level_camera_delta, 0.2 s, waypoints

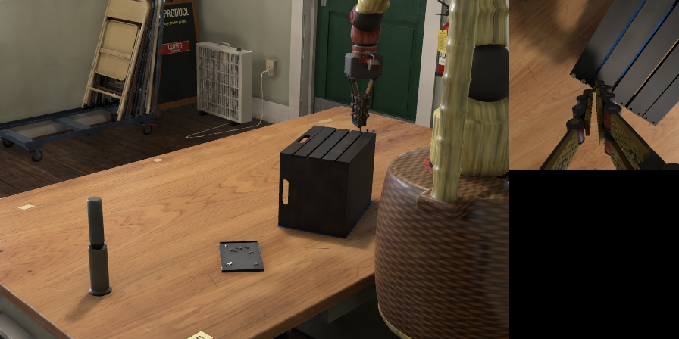R 294 546 1912, 0 100 0, -98 0 -21, 4. Base. Camera 778, 0 34 94, 100 -1 0

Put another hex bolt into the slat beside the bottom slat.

R500503499500500500496
